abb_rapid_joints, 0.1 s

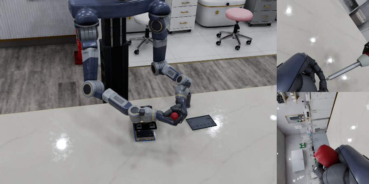R joints 6 39 -40 53 131 -35 30, 636 94 259, 4 86 51, 81 27 -52, 0, tips 35 61 104, 20 35 71, 6 36 68, -9 32 63, -22 31 60. L joints 46 6 -45 95 40 -57 61, 523 91 103, 25 -91 -33, -74 -40 54, 0, tips 18 -40 106, 19 -52 108, 7 -45 63, -10 -43 56, -22 -41 51. Torso joints 592. Base. Camera 1620 -558 1149, -76 32 -57, 38 93 2
T_ROB_R: MoveAbsJ [6.2,39.1,-40.3,53.2,130.8,-35.1,29.9], vmax, fine, tool0;
T_ROB_R: g_MoveTo 0.0;
T_ROB_R: Set_thumb [35.1,61.4,103.9];
T_ROB_R: Set_index [19.6,35.2,71.1];
T_ROB_R: Set_middle [5.6,35.9,68.3];
T_ROB_R: Set_ring [-9.2,32.1,63.3];
T_ROB_R: Set_little [-22.0,31.1,60.5];
T_ROB_L: MoveAbsJ [46.3,6.1,-45.1,95.3,40.1,-57.3,60.9], vmax, fine, tool0;
T_ROB_L: g_MoveTo 0.0;
T_ROB_L: Set_thumb [17.8,-40.2,106.5];
T_ROB_L: Set_index [19.0,-52.3,108.1];
T_ROB_L: Set_middle [6.7,-44.8,62.8];
T_ROB_L: Set_ring [-10.2,-43.2,55.7];
T_ROB_L: Set_little [-21.9,-41.4,50.8];
Set_torso [592.0];
Set_base [0.0,0.0,0.0];

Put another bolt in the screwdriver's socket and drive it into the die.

T_ROB_R: MoveAbsJ [6.4,39.2,-40.6,53.4,130.5,-34.8,30.4], vmax, fine, tool0;
T_ROB_R: Set_thumb [34.8,63.2,103.1];
T_ROB_R: Set_index [21.3,45.2,56.0];
T_ROB_R: Set_middle [6.4,45.9,57.3];
T_ROB_R: Set_ring [-9.7,44.0,55.2];
T_ROB_R: Set_little [-21.8,40.1,48.4];
T_ROB_L: MoveAbsJ [46.1,6.2,-45.2,95.4,39.6,-56.9,61.5], vmax, fine, tool0;
T_ROB_L: Set_thumb [20.8,-55.9,97.1];
T_ROB_L: Set_index [23.4,-36.3,95.2];
T_ROB_L: Set_ring [-10.3,-43.5,55.3];
T_ROB_L: Set_little [-21.5,-41.4,50.8];
Set_base [0.0,0.2,0.0];
